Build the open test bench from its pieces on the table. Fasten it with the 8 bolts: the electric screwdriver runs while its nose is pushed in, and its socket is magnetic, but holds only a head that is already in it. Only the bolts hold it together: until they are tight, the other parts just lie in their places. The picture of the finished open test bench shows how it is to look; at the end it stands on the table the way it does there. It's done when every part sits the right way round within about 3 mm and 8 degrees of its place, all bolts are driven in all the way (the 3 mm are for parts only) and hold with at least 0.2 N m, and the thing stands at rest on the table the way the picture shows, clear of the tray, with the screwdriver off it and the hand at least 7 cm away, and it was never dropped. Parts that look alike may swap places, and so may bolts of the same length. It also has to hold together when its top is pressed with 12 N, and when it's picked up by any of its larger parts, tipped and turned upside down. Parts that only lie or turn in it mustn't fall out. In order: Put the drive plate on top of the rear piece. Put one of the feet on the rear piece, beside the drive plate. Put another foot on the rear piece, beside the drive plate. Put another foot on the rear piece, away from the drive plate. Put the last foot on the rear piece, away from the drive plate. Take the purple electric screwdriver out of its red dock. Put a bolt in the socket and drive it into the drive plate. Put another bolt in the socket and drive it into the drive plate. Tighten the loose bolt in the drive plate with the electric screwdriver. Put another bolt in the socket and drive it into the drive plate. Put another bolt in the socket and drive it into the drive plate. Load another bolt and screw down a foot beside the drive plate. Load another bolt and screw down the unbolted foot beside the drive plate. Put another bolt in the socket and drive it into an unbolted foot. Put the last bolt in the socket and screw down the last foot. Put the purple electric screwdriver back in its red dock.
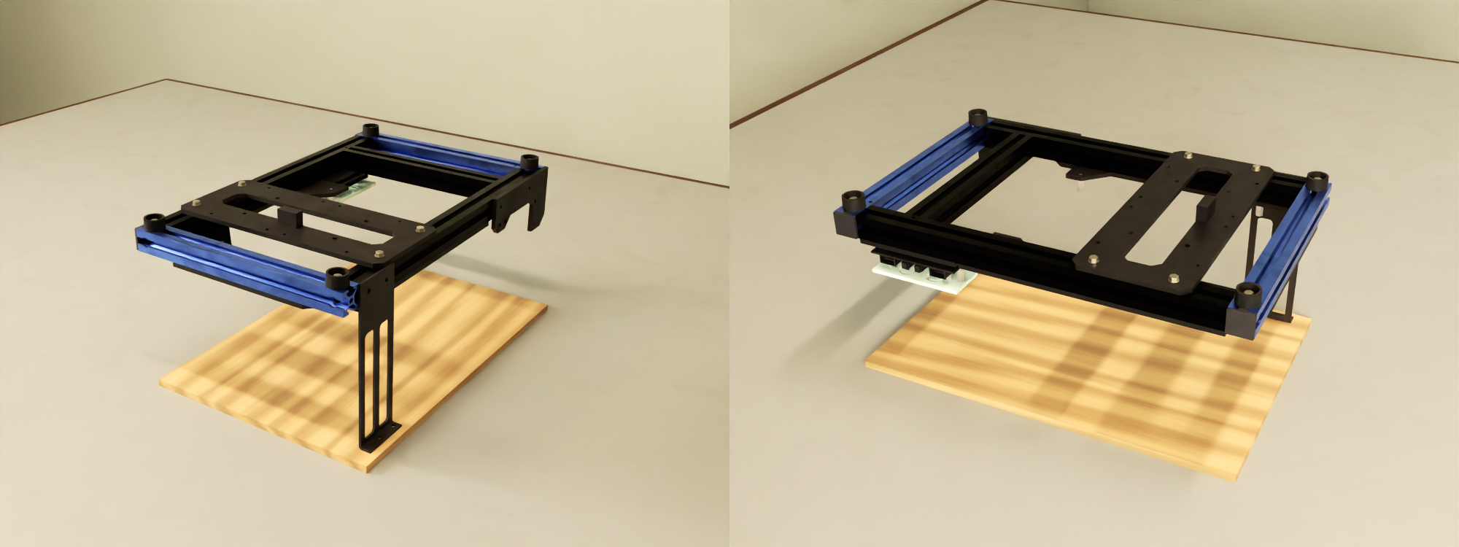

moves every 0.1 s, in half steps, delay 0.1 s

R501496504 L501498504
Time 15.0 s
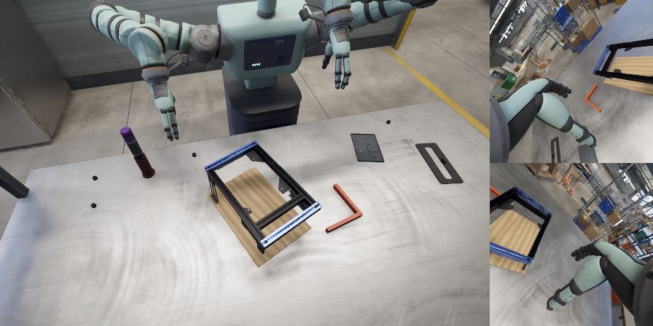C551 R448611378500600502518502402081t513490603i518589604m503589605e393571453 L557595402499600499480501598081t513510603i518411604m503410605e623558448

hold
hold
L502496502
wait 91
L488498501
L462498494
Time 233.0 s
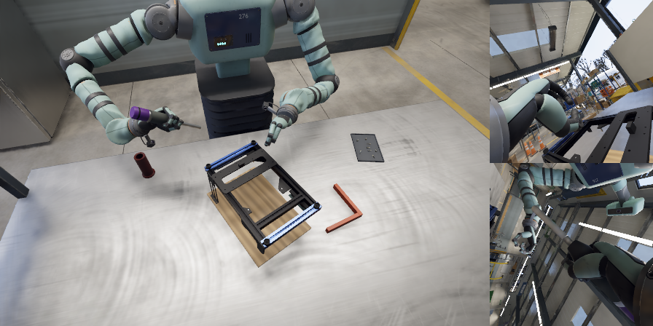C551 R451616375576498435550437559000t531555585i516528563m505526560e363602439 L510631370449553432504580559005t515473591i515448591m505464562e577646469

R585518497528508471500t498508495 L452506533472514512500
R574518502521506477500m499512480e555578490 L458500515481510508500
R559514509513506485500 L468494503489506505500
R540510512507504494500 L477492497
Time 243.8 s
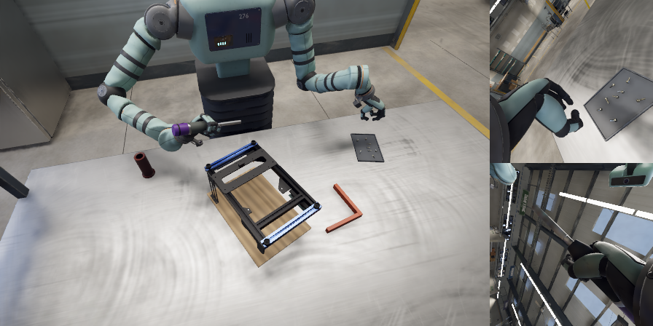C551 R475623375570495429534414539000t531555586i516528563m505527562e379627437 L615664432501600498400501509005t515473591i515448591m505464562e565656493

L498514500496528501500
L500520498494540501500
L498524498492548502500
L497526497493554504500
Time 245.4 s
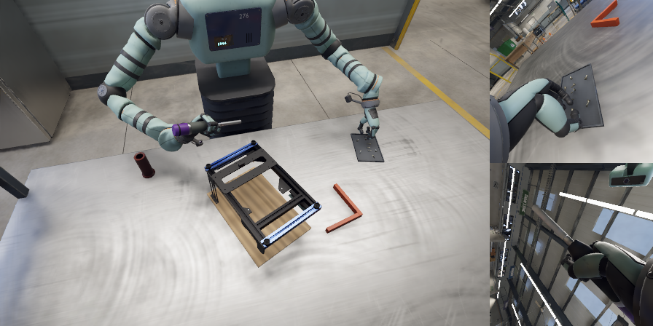C551 R475623375570495429534414539000t531554586i516528563m505527562e379627437 L614681429486599493462501592005t515473591i515448591m505464562e593636523

hold
hold
hold
hold
hold
Rt498508494
hold
hold
Rt498508494
hold
hold
hold
hold
Rt498508496
hold
Ri501508478
Rt497508495
hold
hold
hold
hold
hold
hold
hold
hold
hold
Ri502508478
hold
Rt498508494
hold
hold
hold
hold
hold
hold
hold
hold
hold
Rt497507496
hold
hold
hold
hold
hold
hold
hold
hold
Rt498507495
hold
hold
hold
hold
hold
hold
hold
hold
hold
hold
hold
hold
hold
hold
hold
hold
hold
hold
hold
hold
Rt498508496
hold
hold
hold
hold
hold
hold
hold
hold
hold
hold
Rt497509494
hold
hold
hold
hold
hold
hold
hold
Rt498509494
hold
Ri501508478
hold
hold
hold
hold
hold
Rt497508493
hold
hold
hold
Rt498507496
hold
Ri502508478
hold
hold
Rt498507496
hold
hold
hold
hold
hold
Rt497507496
hold
hold
hold
hold
hold
hold
hold
hold
hold
hold
Rt498507496
hold
hold
hold
Rt498507495
hold
hold
hold
hold
hold
hold
hold
hold
hold
hold
hold
hold
hold
hold
Rt497507496
hold
hold
hold
hold
hold
hold
hold
hold
hold
Rm499513485
hold
hold
hold
hold
Rm500513485
hold
hold
Rt498507495
hold
hold
Rt498507496
Rm500513485
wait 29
Rm501513485
hold
Rm500513485
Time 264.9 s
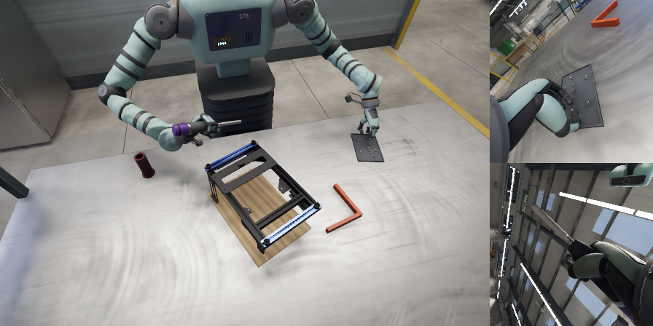C551 R475623375570495429534414539000t531555586i516528563m505527562e379627437 L614681429486599493462501592005t515473591i515448591m505464562e593636523

hold
hold
hold
hold
hold
hold
hold
hold
hold
hold
Ri501508478
hold
Rm499513485
hold
Rt497508495
hold
hold
hold
hold
Rm500513485
hold
hold
Ri502508478
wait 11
Rm501513485
hold
hold
Rm500513485
hold
Rt498508495 L496498501
L496500501
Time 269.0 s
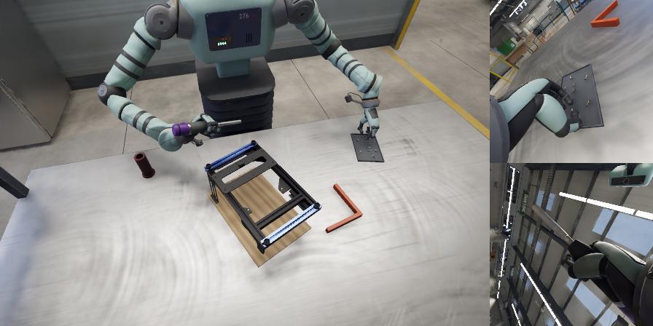C551 R475623375570495429534414539000t530555586i516528563m505527562e379627437 L614681429486599493462501592005t515473591i515448591m505464562e593636523

Rm499513485 L494500499500498500500
L491502498
L491504498
L491504498500498500500
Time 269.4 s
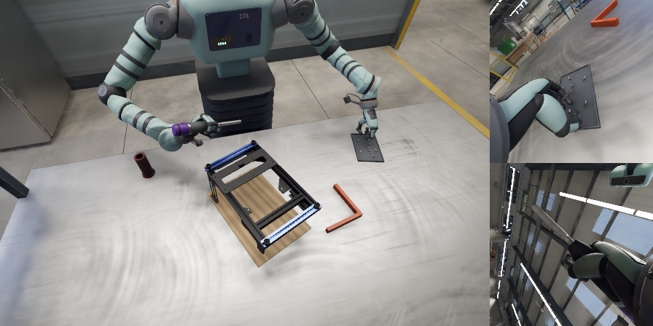C551 R475623375570495429534414539000t531555586i516528563m505527562e379627437 L613682428486599493461501592005t515473591i515448591m505464562e592637522

L489502498
L489502498500498500500
L491504498
L492504500
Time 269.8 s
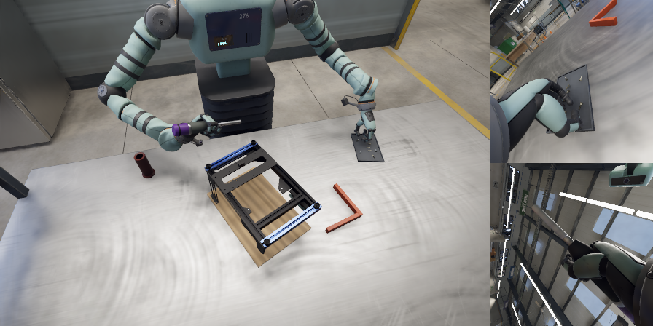C551 R475623375570495429534414539000t531555586i516528563m504527562e379627437 L611683428486599493460501592005t515473591i515448591m505464562e590639522

L494504499500498498500
L496506501
L496506501
L498506500
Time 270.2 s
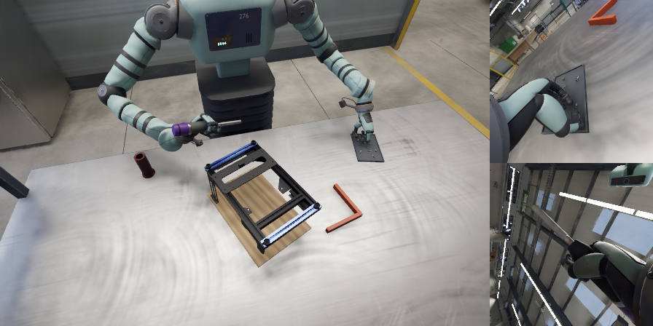C551 R475623375570495429534414539000t531555586i516528563m504527562e379627437 L610685427487599493459501591005t515473591i515448591m505464562e589640522

L498504500
L500498502
L500496502
hold
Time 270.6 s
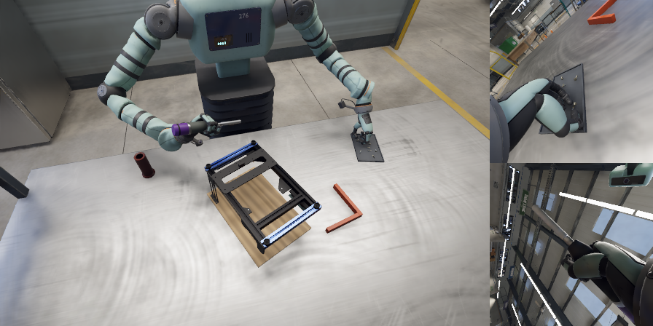C551 R475623375570495429534414539000t531555586i516528563m504527562e379627437 L610686427487599493459501591005t515473590i515448591m505464562e589640521

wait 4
Rm500513485
hold
hold
Lt500501501
hold
hold
L498500500t499500500
L494500501t500497499i500502499
L494502501t501495498i501505498m500500498
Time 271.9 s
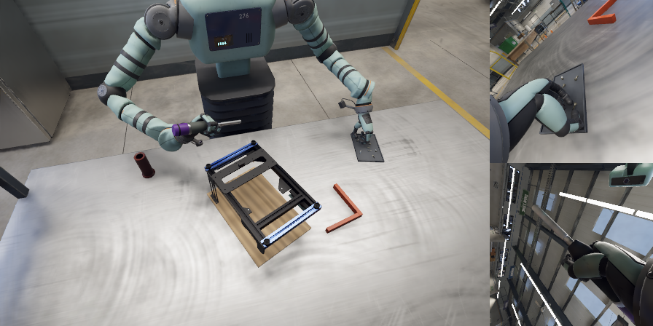C551 R475623375570495429534414539000t531555586i516528563m505527562e379627437 L610686427487599493459501591006t514473590i515448591m505464562e589640521

L498502500t501494498i501506498m500500497
L500502500
L502500500t500497499m500500497
Lt500497500i500502500
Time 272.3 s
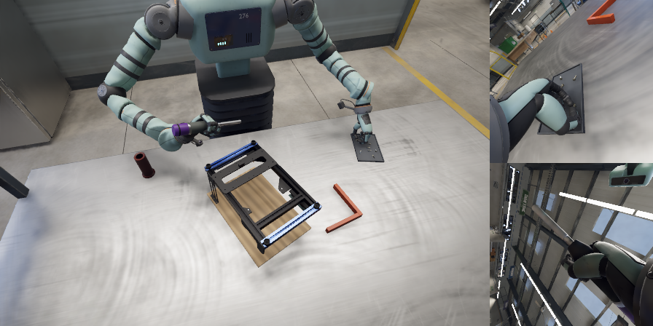C551 R475623375570495429534414539000t531555586i516528563m505527562e379627437 L609686427487599493459501591000t515468588i516453589m506464559e588641521

Li500502500m500500497
Lt500497500i500502500
Li500503499m500500497
Lt500496499
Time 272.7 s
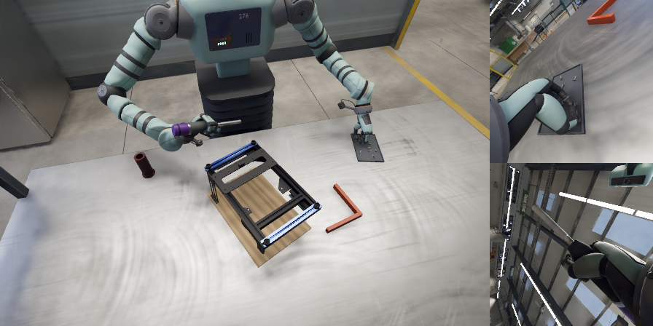C551 R475623375570495429534414539000t531555586i516528563m505527562e379627437 L609686427487599493459501591000t515466588i516454590m506464556e588641521

Li501504499m500500498
Lm500499498
hold
Lm500499499
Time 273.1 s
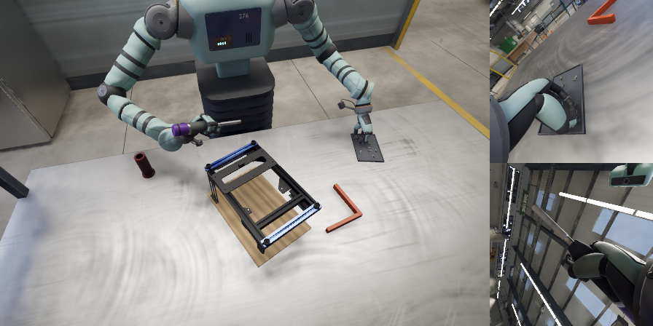C551 R475623375570495429534414539000t531555586i516528563m505527562e379627437 L609686427487599493459501591000t515466589i516454590m506463554e588641521

hold
hold
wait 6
L498498502t501497499
L498488502i500503499
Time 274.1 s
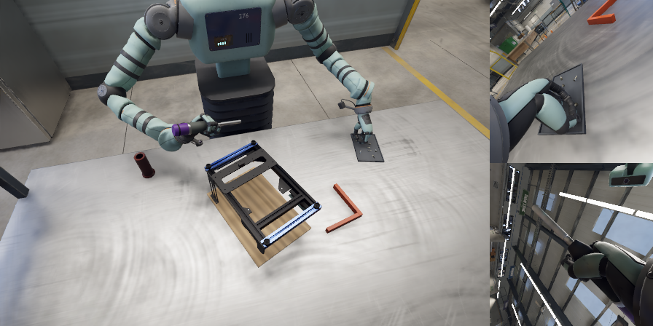C551 R475623375570495429534414539000t531555586i516528563m505527562e379627437 L609686427487599493459501591000t515466589i516455590m506462553e588641521

L500478502t501498499i500502499
L500482502
Lt500499499i500501499m500500501
hold
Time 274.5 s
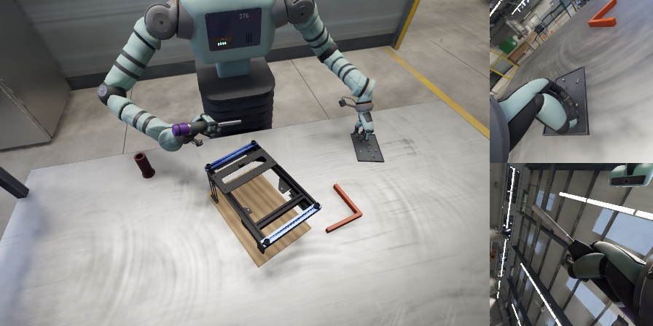C551 R475623375570495429534414539000t531555586i516528563m505527562e379627437 L609684427487599493459501591000t515466589i516455591m506462553e589640521

Lt500498500m500500502
hold
hold
Lm500501501
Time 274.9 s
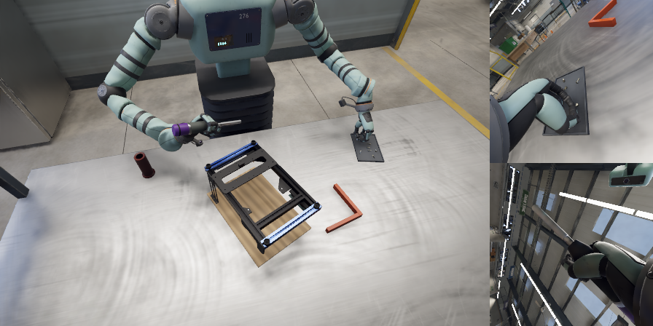C551 R475623375570495429534414539000t531555586i516528563m505527562e379627437 L609684427487599493459501591000t515465590i516454591m506462554e589640521

R498496502 L496492499498500502500
R496496501 L491484496495498505500
R494496501502498500500 L483476489491496506500t500499499m500500501
L470470478488496509500
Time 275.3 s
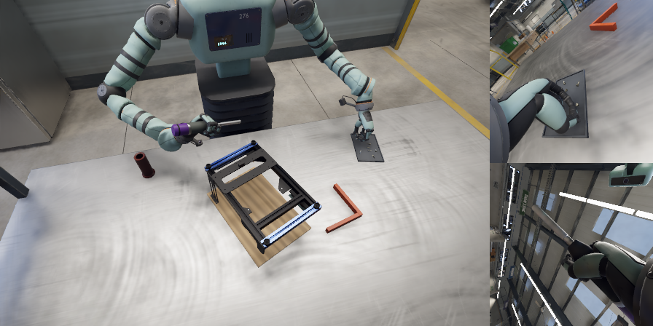C551 R475623375570495429533414539000t531555586i516528563m505527562e379627437 L608682426485598490458502591000t515465590i516454591m506463555e589640521

L458466468486496511500
R498496500 L451466466487496513500
R496496499 L447468463488496511500
L446468461490496508500
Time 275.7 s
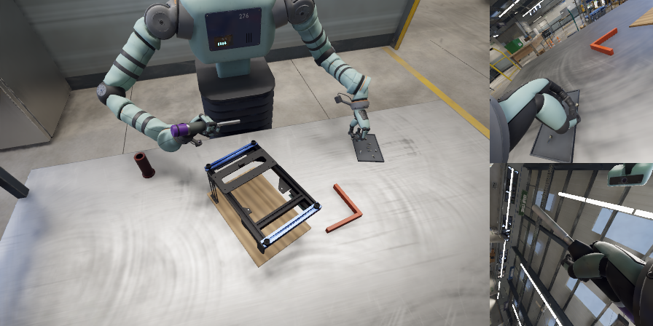C551 R474623375571495429533414539000t531555586i516528563m505527562e379627437 L598675418477595480454507589000t515465589i516454591m506463556e587642519

R496494501 L442468462490496508500
R496494501 L441468464490496508500e468526466
R496494501 L441472466491498506500
R496494501 L440472468491498506500
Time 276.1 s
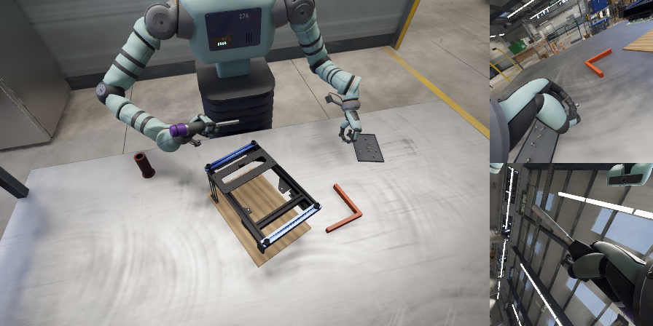C551 R474623374571495429533414539000t531555586i516528563m505527562e378626437 L585669409472592473451511587000t515465589i516454591m506463556e581648512

R496494499 L436472469491498506500
L437476473491496506500
R496496501 L436476479491496506500
L435476484491498506500
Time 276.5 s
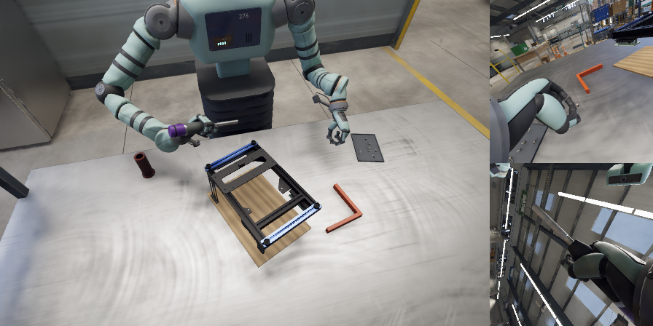C551 R473623374571495429533414539000t531555586i516528563m505527562e378626436 L571663402469589466448514585000t515465589i516454590m506463556e573653505

L433478486493498506500
L432478489493498506500
R501494504 L431480493493498506500e459510489
L430480499491498506500e481504496
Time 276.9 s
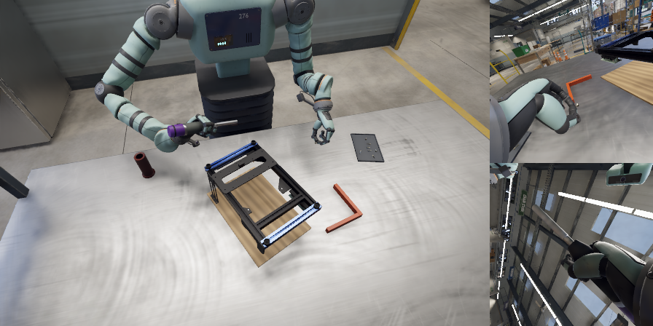C551 R472623374571495429533414539000t531555586i516528563m505527562e378625437 L556659399466585461446516583000t515465589i516454590m506463556e563656501

R503496505498502502500m500513486 L431480503491498506500e500502498
R506498507 L430480506493498506500e506500492
R508498506 L428482508495500505500t500499500e496500491
R508498506 L429482512497500503500e488502490
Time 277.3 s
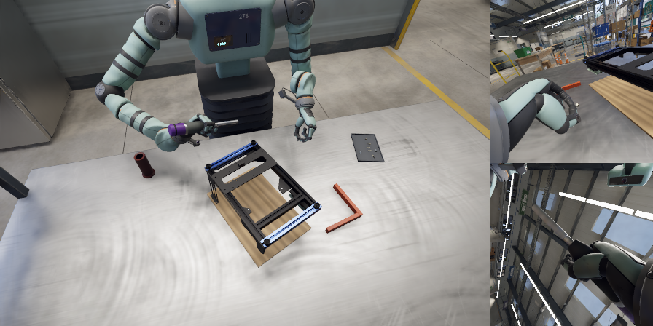C551 R473623374570495429533414539000t531555586i516528563m505527562e378626437 L540655399463582456444519581000t515465589i516454590m506463556e560657500

R506498509 L427482514e493502485
R506498509 L428484516498500502500e497500478
R508498508 L428486518e496500474
R508500508 L430486516e493500467
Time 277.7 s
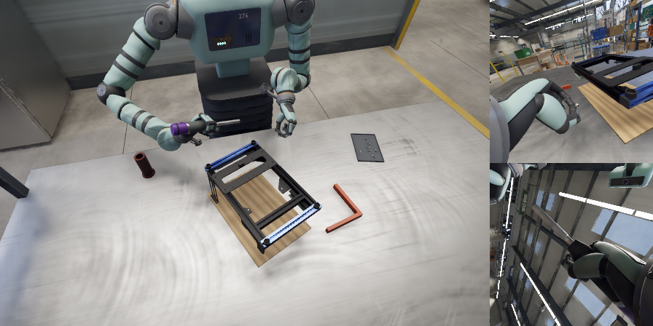C551 R474623375570495429533414539000t531555586i516528563m505527562e378627437 L524652402463581454443519580000t515465589i516454590m506463556e558657497

R508500506 L429486512e489500459
R508500506m500513485 L428488510i500502500e482500457
L431486505
R503498505 L438486499e453500472
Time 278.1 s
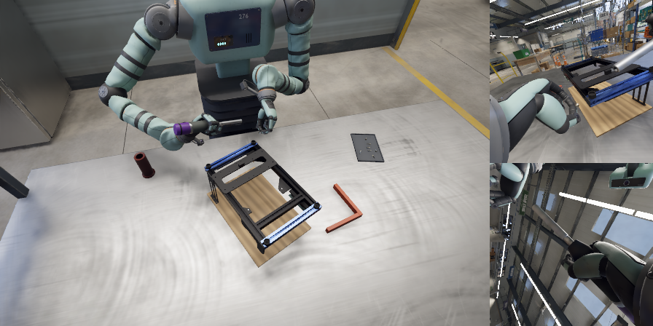C551 R476624376570495429533414539000t531555586i516528563m505527562e379628438 L508649404463581454443519580000t515465590i516455591m506463556e555657489

R503498505 L448486497
R503498505 L464488494t500498499
L477490491
R505496503 L487492495
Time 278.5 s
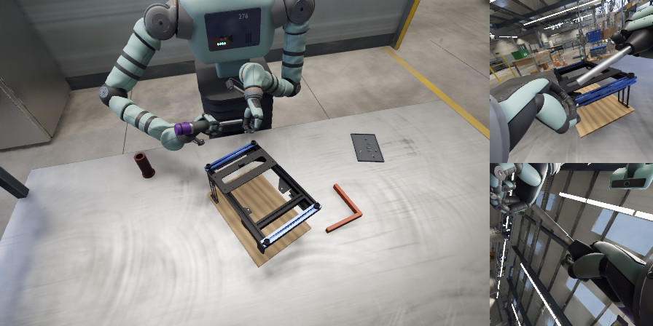C551 R476624377570495429533414539000t531555586i516528563m505527562e380629438 L497647402462581454443519580000t515465590i516455591m506463556e545657485

R505496503 L493494497
L498496500
hold
hold
hold
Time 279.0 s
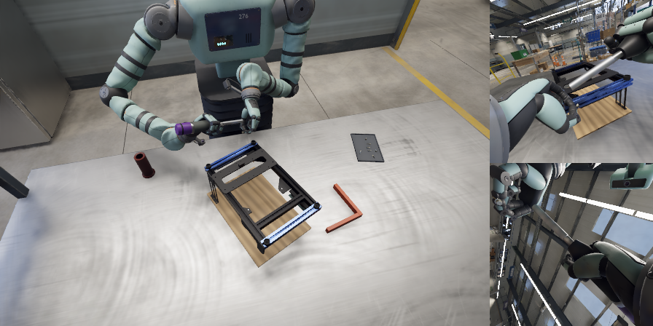C551 R477625377570495429533414539000t531555586i516528563m505527562e380629438 L495647401462581454444519580000t515465590i516455591m506463556e543657483

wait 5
Rm499513485
hold
hold
hold
hold
Rm500513485
hold
Li501502499
hold
Li500502499
hold
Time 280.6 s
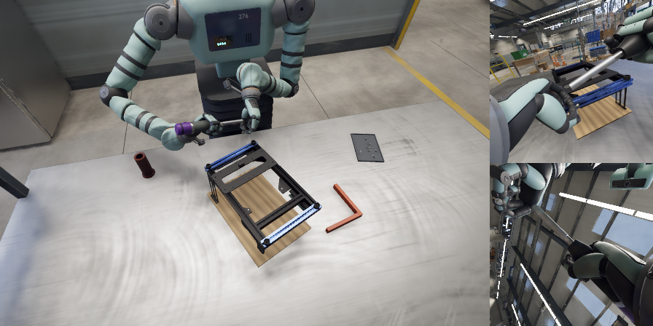C551 R477625377570495429533414539000t531555586i516528563m504527562e380629438 L495647401462581454444519580000t515465590i516455591m506463556e543657483

hold
Rm500513485
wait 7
Rt497507495
R500502500500502502500
R497516497
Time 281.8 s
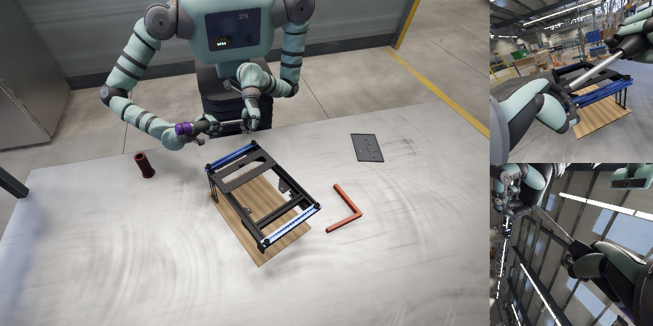C551 R477625377570495429533414539000t531555586i516528563m505527562e380629438 L495647401462581454444519580000t515465590i516455591m506463556e543657483

R497524495
R496526493502500502500
R494528491503500503500t498507496
R494528491
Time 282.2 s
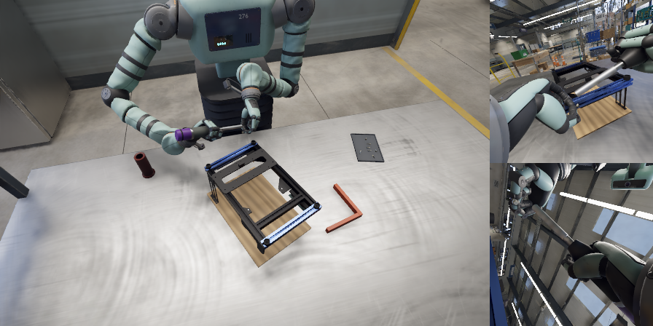C551 R475630375569495428534414538000t530555585i516528563m505527562e381630438 L495647401462581454444519580000t515465590i516455591m506463556e543657483

R497520495
R500508500
hold
hold
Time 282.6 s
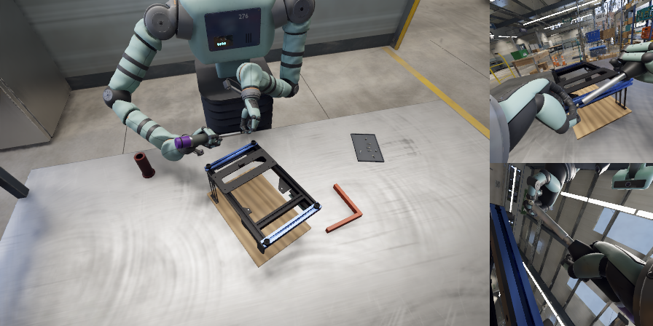C551 R474635374569496428534414538000t531555586i516528563m505527562e382631437 L495647401462581455444519580000t515465590i516455591m506463556e543657483

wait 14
Rm501513485
hold
hold
R505496503m500513485
R510498506
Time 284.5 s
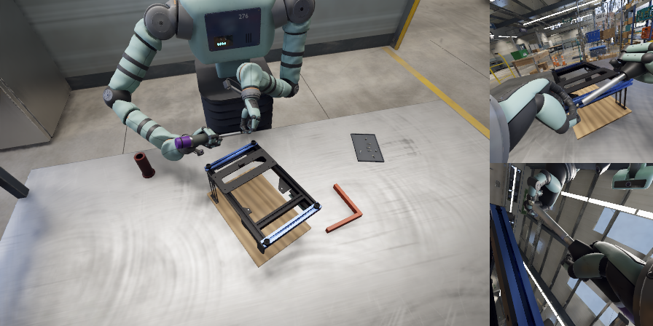C551 R474635374569496428535414538000t531555586i516528563m505527562e382631438 L495647401462581454444519580000t515465590i516455591m506463556e543657483

R510498508
R508498506
R505498505m499513485
hold
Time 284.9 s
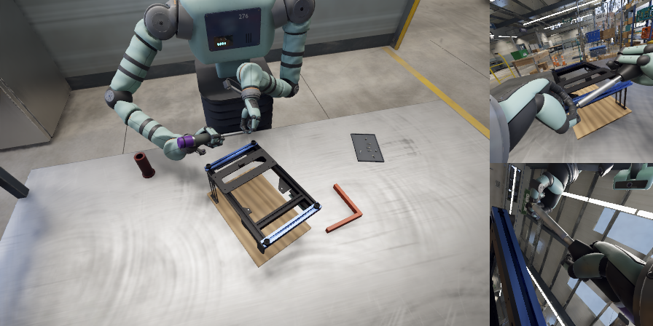C551 R476636375569496428535414538000t531555586i516528563m505527562e383632438 L496647401462581454444519580000t515465590i516455591m506463556e543657483

R503496503
R505496503
hold
hold
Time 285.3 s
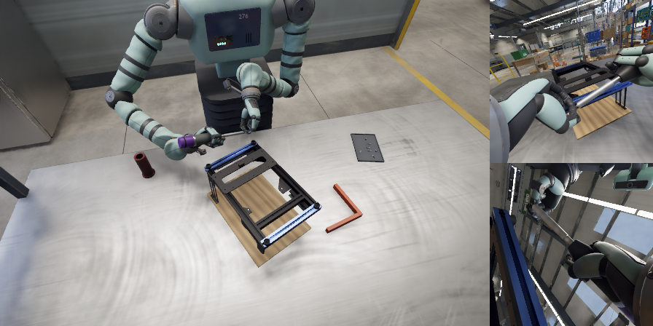C551 R476636375569496428534414538000t531555586i516528563m504527562e383632438 L495647401462581454444519580000t515465590i516455591m506463556e543657483

R501494504496500499500
R503492503488496494500
R503490503484494491500
R503490503481494490500
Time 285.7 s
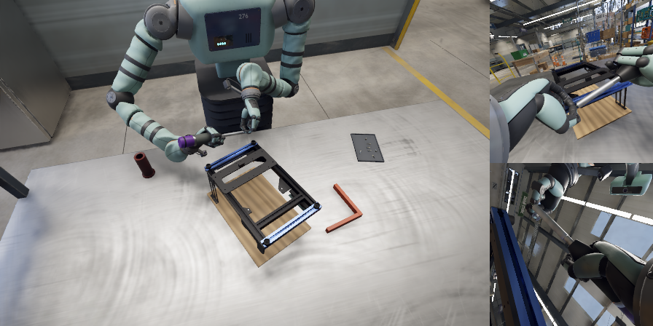C551 R477635375571490430531415543000t531555586i516528563m504527562e384633437 L495647401462581454444519580000t515465590i516455591m506463556e543657483

R503494503493498497500
R502500502515506511500
R500504500526510517500m500513485
R498506500526510517500 L501496504500500498500
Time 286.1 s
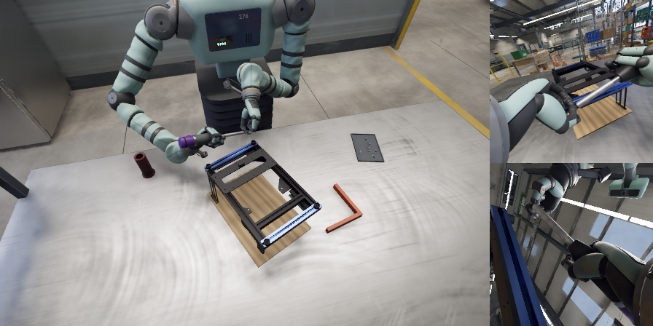C551 R477635375571489430530416544000t531555586i516528563m504527562e385633437 L496647401462581455444519580000t515465590i516455591m506463556e543657483

R498506502524510517500
R500504502521508514500
Li501503498
R503496503498500500500 Lt500499499
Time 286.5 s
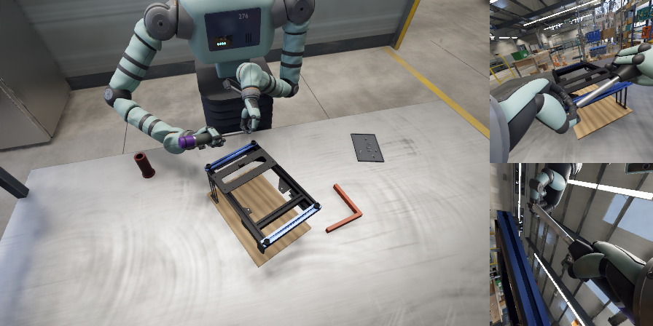C551 R476638375566511425542413525000t531555586i516528563m504527562e381632441 L496647401463581454444519580000t515465590i516455591m506463556e543657483

R503492505489496496500
R505492505484494491500
R505490505481492490500
R505488503479492488500 Lt500498499
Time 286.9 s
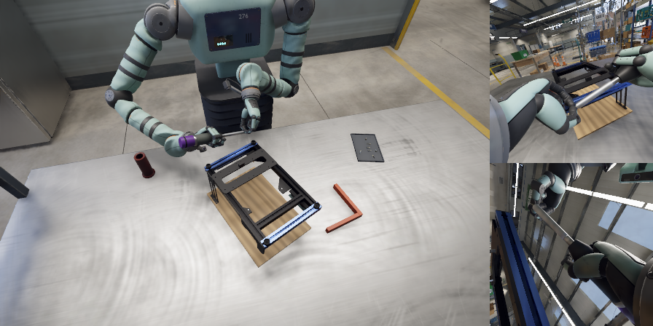C551 R477637375568501427537413534000t531555586i516528563m504527562e382633440 L496647401463581454444519580000t515466590i516455591m506463556e543657483

R505488503479492488500
R503488505479492490500
R500492502m501513485 Li500502499
R495494497505502505500
